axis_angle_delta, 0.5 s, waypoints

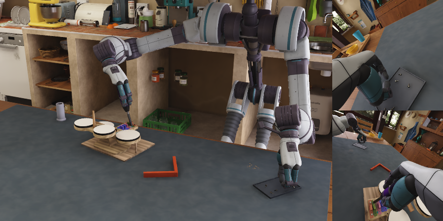R 638 -401 953, -5 19 -98, 72 69 10, 24, tips 22 36 153, 34 78 154, 8 82 154. L 753 330 789, 4 -2 -100, -88 -47 -3, 0, tips 24 -45 133, 27 -72 135, 8 -54 93. Base. Camera 2017 473 1547, -84 -41 -37, -44 90 0

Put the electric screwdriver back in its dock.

right position: 0.0 -0.1 0.0; rotation: 0.11 -0.18 0.98 19.6; gripper: 0.9; thumb: 0.0 2.3 -0.7; index: -0.1 -0.7 -0.2; middle: 0.1 -1.4 -0.6
left position: 0.0 0.0 0.0; thumb: 0.0 0.0 0.0; index: 0.0 0.1 0.0; middle: 0.0 -0.1 0.0
base: 0.0 0.0 0.0
